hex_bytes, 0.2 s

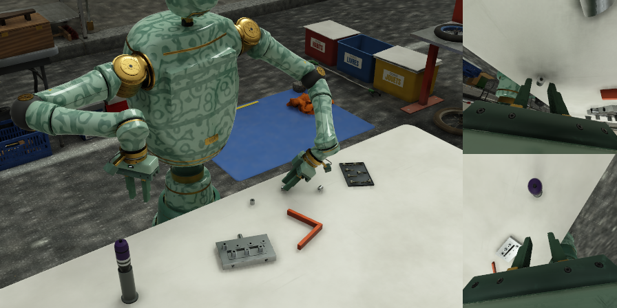R -255 840 1121, 0 100 0, -94 0 35, 32. L 184 1105 1534, -63 77 -2, 3 0 -100, 32. Base. Camera 1132, -1 54 84, 100 1 0

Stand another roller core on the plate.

800800800800800800B5382F7FF8428007E680CB49800800800
